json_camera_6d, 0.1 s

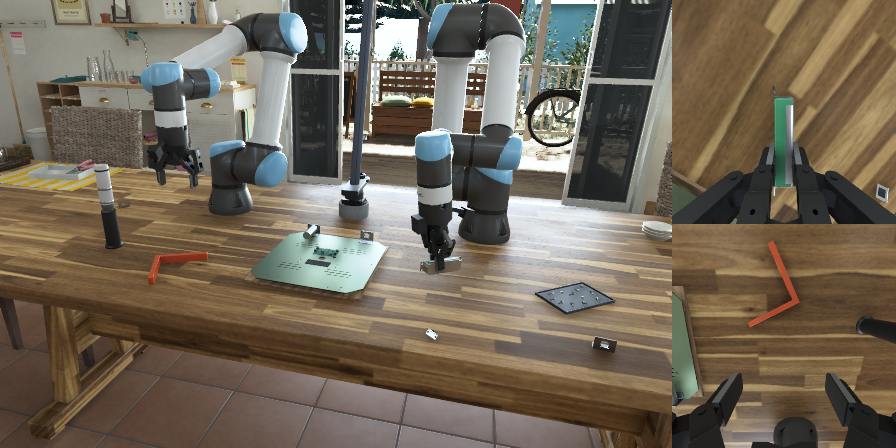R -416 -111 1304, -2 93 37, -96 -11 24, 85. L 237 84 1163, 11 92 37, 33 32 -89, 16. Camera 1338, 1 -93 -37
{"right": {"position": [-0.416, -0.111, 1.304], "rotation": [-0.265, 0.352, -0.898, -0.964, -0.112, 0.240], "gripper": 0.085}, "left": {"position": [0.237, 0.084, 1.163], "rotation": [0.939, -0.217, 0.268, 0.328, 0.316, -0.890], "gripper": 0.016}}

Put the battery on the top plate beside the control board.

{"right": {"position": [-0.414, -0.111, 1.303], "rotation": [-0.273, 0.343, -0.899, -0.962, -0.113, 0.249], "gripper": 0.045}, "left": {"position": [0.223, 0.078, 1.166], "rotation": [0.880, -0.299, 0.370, 0.463, 0.360, -0.810], "gripper": 0.007}}
